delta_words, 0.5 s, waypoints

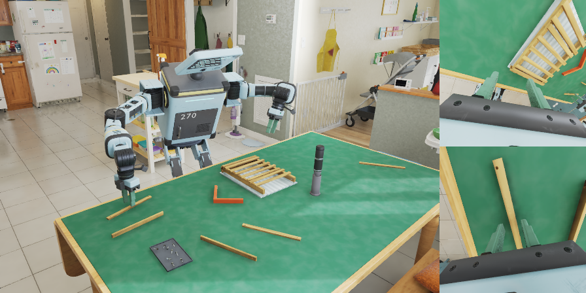R -393 772 1286, 0 100 0, 79 0 -62, 36. L 274 621 1765, -28 94 -19, -48 -31 -82, 60. Base. Camera 804, 0 37 93, 100 0 0

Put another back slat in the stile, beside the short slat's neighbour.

R right 1 down 18 L right 0 tipaway 0 B500500500
